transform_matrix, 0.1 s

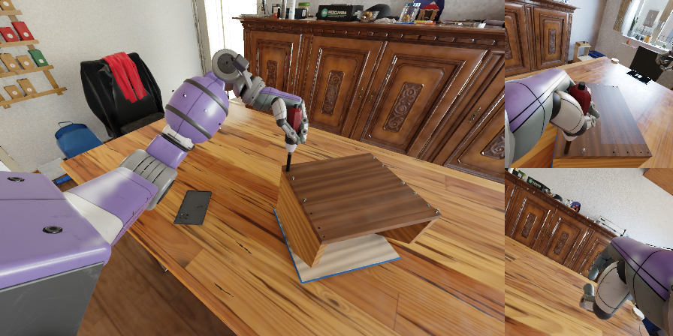R 538 -350 303, 51 13 -85, 86 0 51, 1, tips 18 35 107, 18 59 108, 6 43 74, -10 40 66. L 533 188 324, -33 -64 -69, -87 49 -5, 0, tips 16 -42 123, 24 -49 124, 6 -44 121, -10 -44 55. Base. Head 35 40. Camera 154 49 565, 62 44 -64, 58 -81 0
right matrix: -0.063 0.857 0.511 0.538 0.992 -0.002 0.126 -0.350 0.109 0.515 -0.850 0.303; gripper: 0.001; thumb: 0.018 0.035 0.107; index: 0.018 0.059 0.108; middle: 0.006 0.043 0.074; ring: -0.010 0.040 0.066
left matrix: -0.372 -0.868 -0.329 0.533 -0.586 0.494 -0.642 0.188 0.720 -0.047 -0.692 0.324; gripper: 0.000; thumb: 0.016 -0.042 0.123; index: 0.024 -0.049 0.124; middle: 0.006 -0.044 0.121; ring: -0.010 -0.044 0.055
base: 0.000 0.000 0.000
head: 0.618 0.701

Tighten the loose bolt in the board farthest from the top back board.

right matrix: -0.063 0.857 0.511 0.539 0.992 -0.002 0.126 -0.350 0.109 0.514 -0.851 0.303; gripper: 0.002; thumb: 0.018 0.035 0.106; index: 0.019 0.060 0.108
left matrix: -0.367 -0.867 -0.338 0.532 -0.585 0.498 -0.640 0.188 0.723 -0.037 -0.690 0.320; thumb: 0.015 -0.067 0.111; index: 0.020 -0.038 0.120; middle: 0.004 -0.026 0.106; ring: -0.010 -0.043 0.056
head: 0.617 0.701
